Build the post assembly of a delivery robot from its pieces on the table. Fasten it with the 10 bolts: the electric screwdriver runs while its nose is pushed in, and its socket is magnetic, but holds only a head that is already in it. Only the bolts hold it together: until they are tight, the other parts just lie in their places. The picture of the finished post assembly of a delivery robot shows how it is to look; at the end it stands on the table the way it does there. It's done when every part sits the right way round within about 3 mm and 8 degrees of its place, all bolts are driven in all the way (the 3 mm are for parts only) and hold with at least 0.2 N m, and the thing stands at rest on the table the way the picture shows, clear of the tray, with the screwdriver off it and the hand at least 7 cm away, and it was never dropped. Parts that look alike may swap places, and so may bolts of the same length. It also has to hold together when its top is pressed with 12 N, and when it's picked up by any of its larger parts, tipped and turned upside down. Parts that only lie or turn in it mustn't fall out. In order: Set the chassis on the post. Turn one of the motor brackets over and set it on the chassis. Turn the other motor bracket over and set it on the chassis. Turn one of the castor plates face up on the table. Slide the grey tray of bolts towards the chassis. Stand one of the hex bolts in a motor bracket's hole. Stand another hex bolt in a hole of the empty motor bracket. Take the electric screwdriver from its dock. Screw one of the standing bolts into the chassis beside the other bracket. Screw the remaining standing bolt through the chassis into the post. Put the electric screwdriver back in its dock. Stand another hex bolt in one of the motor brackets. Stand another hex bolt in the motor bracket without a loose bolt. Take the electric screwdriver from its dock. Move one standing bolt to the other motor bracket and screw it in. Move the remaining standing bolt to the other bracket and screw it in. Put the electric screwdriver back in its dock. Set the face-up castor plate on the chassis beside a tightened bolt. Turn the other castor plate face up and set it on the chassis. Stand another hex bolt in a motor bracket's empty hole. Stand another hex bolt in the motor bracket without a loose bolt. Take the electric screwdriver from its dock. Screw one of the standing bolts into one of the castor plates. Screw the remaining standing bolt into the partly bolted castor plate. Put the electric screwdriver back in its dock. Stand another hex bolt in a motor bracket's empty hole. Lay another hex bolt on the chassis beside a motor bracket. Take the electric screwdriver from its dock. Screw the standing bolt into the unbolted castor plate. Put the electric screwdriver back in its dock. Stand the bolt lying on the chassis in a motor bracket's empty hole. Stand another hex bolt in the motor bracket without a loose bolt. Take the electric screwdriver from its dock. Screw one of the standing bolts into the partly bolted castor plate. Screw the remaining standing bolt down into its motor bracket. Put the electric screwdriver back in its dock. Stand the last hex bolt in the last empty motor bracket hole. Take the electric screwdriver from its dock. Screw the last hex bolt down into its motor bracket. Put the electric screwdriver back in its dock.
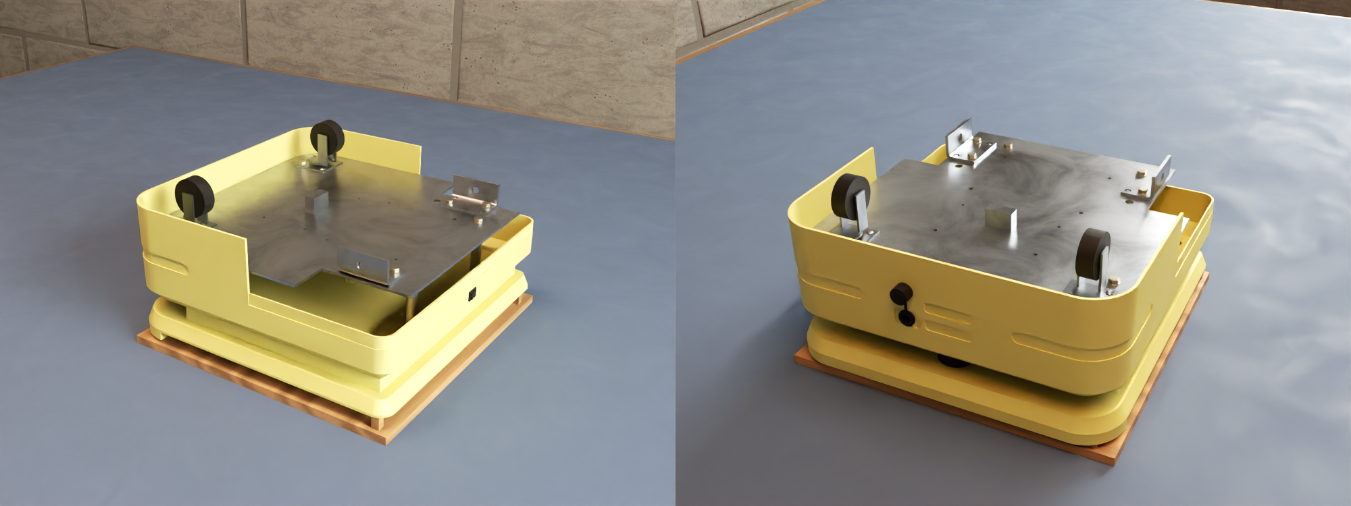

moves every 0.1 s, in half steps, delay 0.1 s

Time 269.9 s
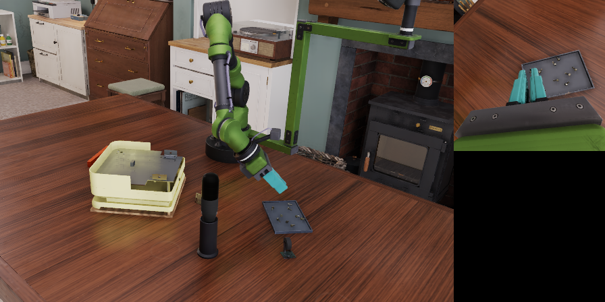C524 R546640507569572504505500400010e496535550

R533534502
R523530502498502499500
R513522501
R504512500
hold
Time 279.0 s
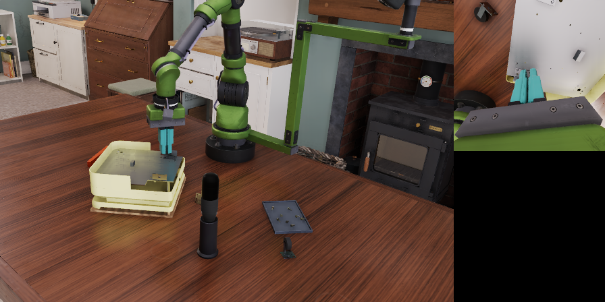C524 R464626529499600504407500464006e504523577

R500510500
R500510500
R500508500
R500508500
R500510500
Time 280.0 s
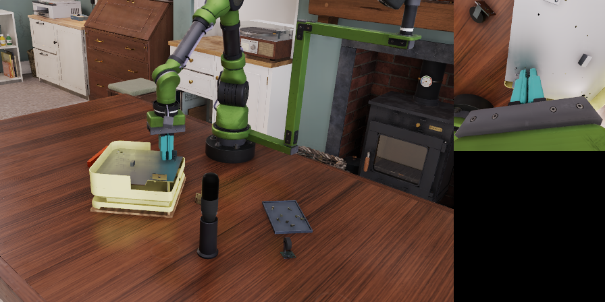C524 R464630528499600504407500464006e503524573

R501504498
hold
R500502500
hold
hold
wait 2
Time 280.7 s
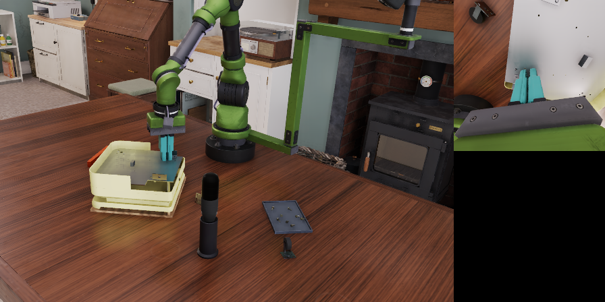C524 R464631528499600504407500464006e502524573

hold
hold
hold
hold
hold
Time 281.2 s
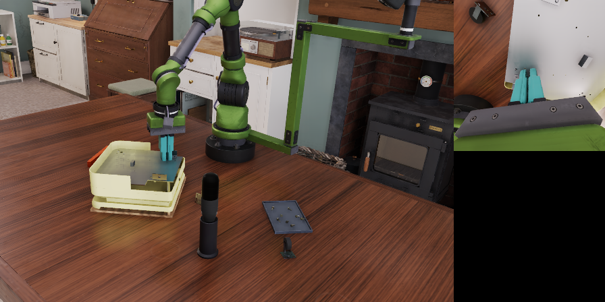C524 R464631528499600504407500464006e502524573

hold
hold
hold
hold
hold
hold
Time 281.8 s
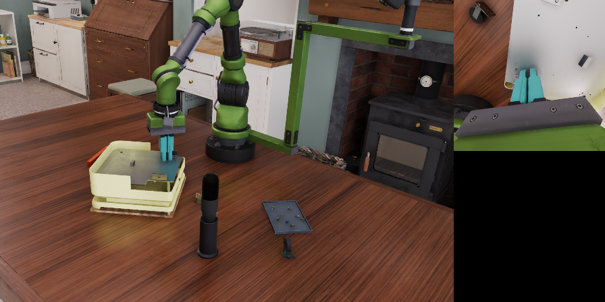C524 R464631528499600504407500464006e502524573

hold
hold
hold
hold
hold
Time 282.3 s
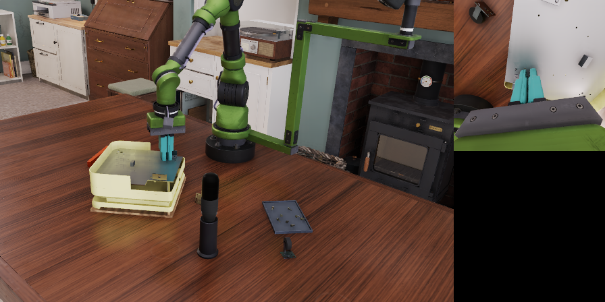C524 R464631528499600504407500464006e502524573

hold
hold
hold
hold
hold
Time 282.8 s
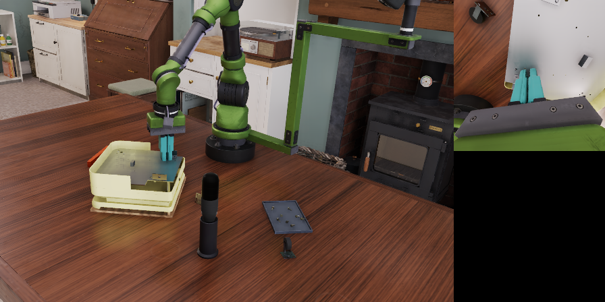C524 R464631528499600504407500464006e502524573

hold
hold
hold
hold
hold
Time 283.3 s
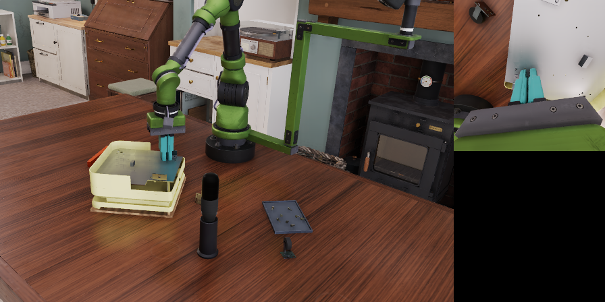C524 R464631528499600504407500464006e502524573

hold
hold
hold
hold
hold
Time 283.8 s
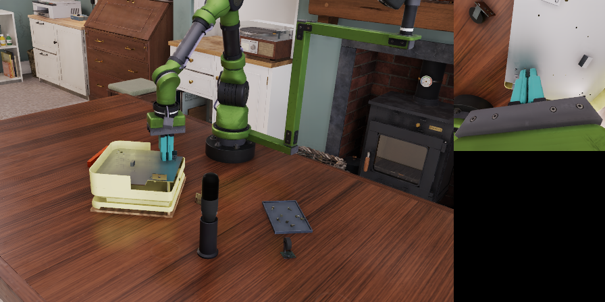C524 R464631528499600504407500464006e502524573

hold
hold
hold
hold
hold
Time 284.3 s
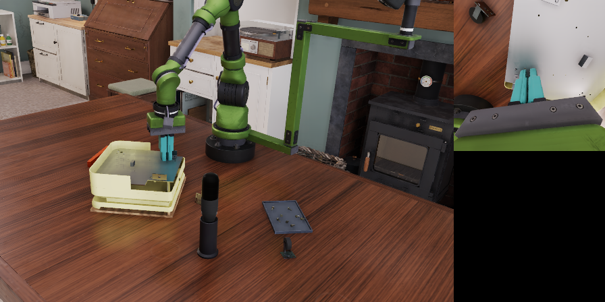C524 R464631528499600504407500464006e502524573

hold
hold
hold
hold
hold
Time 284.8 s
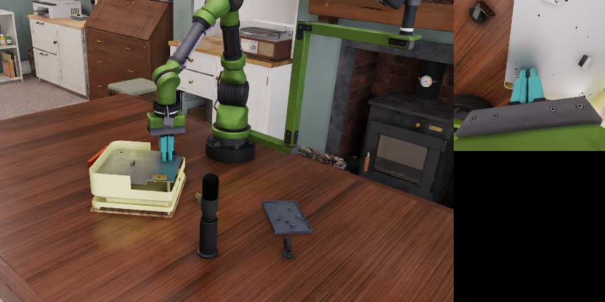C524 R464631528499600504407500464006e502524573

hold
hold
R500502500500500500514
R500502500500500500504
R500494500
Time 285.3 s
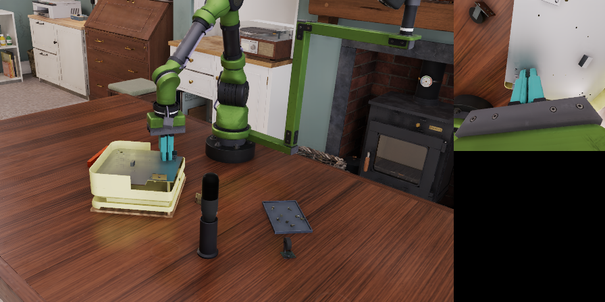C524 R464631528499600504407500464006e503524573

R501472498
R501454492499496502500
R504452478499484504500
R509460461498474506500
R512466447498468506500
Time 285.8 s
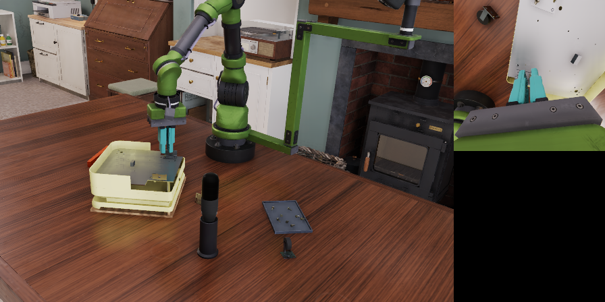C524 R465623526497600503408499460010e504523577

R515472439497464507540
R516476437499464508540
R516478436499464508540
R518478436499466508540
R519478434499466508539
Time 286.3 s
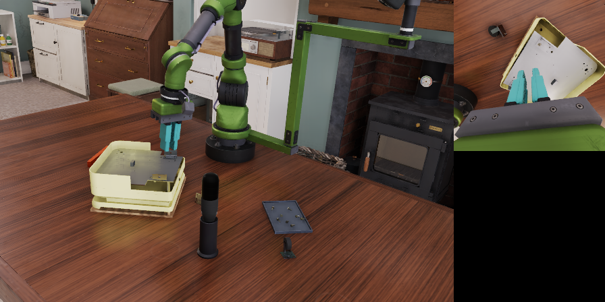C524 R468615510490599500426492434021e505524573

R521480435502466507500
R521482435501464509500
R520482437501464509500
R523480436501466509500
R523480436503466510500
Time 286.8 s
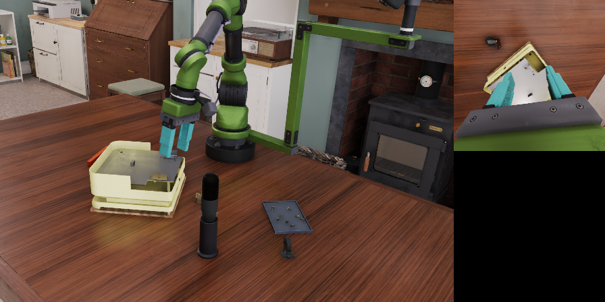C524 R473610493483598496451488413060e506526565

R525482437503466510500
R525484437503466510500
R526484437503466510500
R528482438505466510500
R528482438505466510500
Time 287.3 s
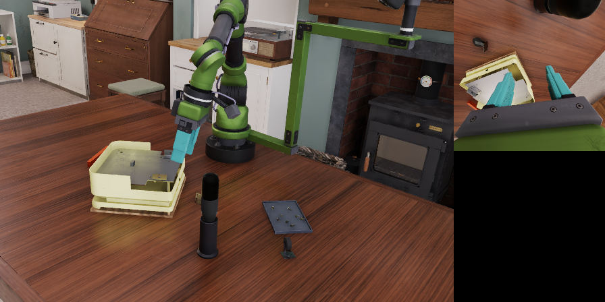C524 R480605476476597493482488402060e507531555

R530482439505466510500
R529484441506466511500
R531484441506468513500
R532484444506468511500
R530484451505472510500
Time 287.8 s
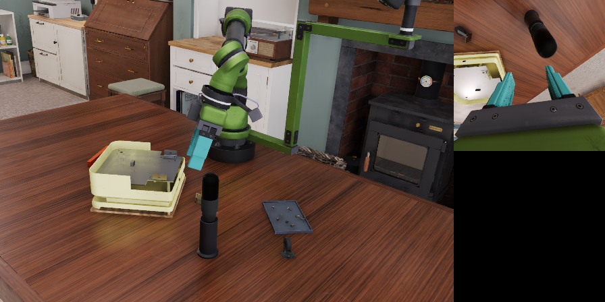C524 R488600460469595490513494401060e510539543

R524488460505476508500
R518490470504484506500
R512494481503490503500
hold
R501500498499498502500
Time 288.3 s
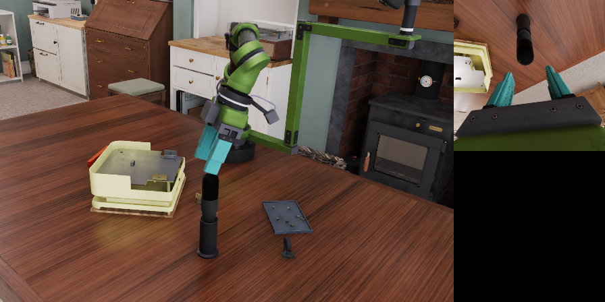C524 R494597450465593488532500405060e513547535

hold
hold
hold
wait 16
R499512502501500498500
R500536504
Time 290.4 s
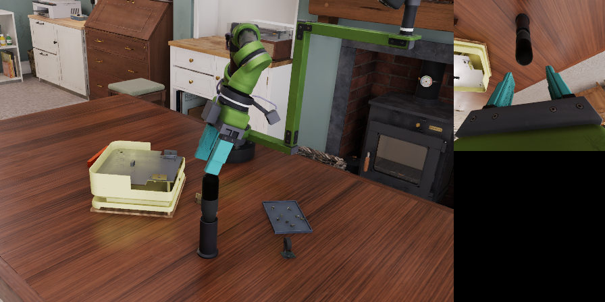C524 R494597450464593488533500406060e514547535

R502558507501500496500
R502570507500500496500
R500566504
R501552503
R502534501
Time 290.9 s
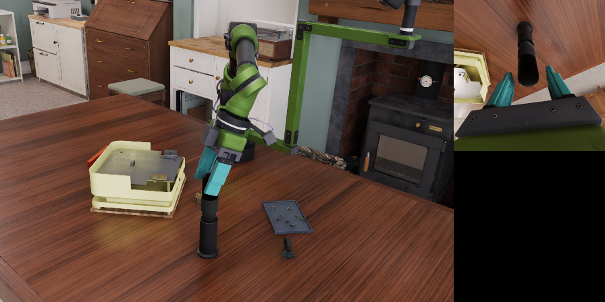C524 R494611452467593488533499406060e513546536

hold
hold
hold
hold
hold
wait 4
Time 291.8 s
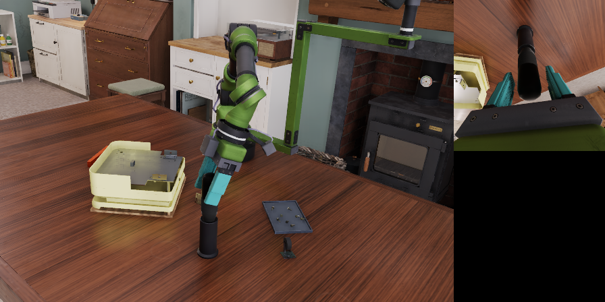C524 R494616452467594488533499406060e513547535

hold
R500500500500500500460
R500500500500500500460
R500500500500500500460
R500500500500500500460
R500500500500500500460
R500502500500500500490
R500502500500500500490
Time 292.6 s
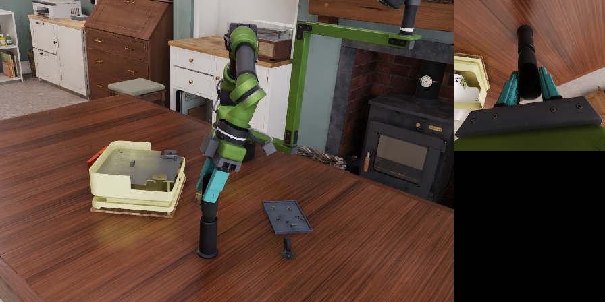C524 R494616452467593488533499406037e513547535

R500502500500500500490
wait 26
R500500500
R500482500
R500458500
R498426499
R500406500
R498400499500500500500
R497404501
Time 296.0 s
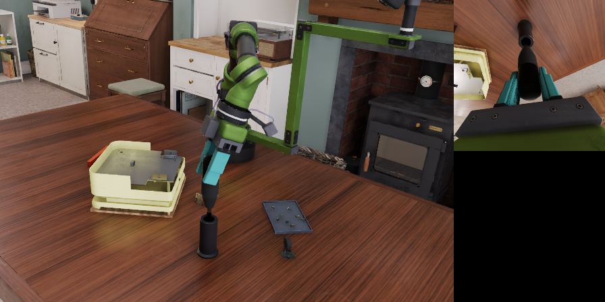C524 R494603452467594488533500406037e513545536

R479430522505496498500
R456460547510492495500
R436482565513492494500
R433492573513490494500
R432498576515490495500
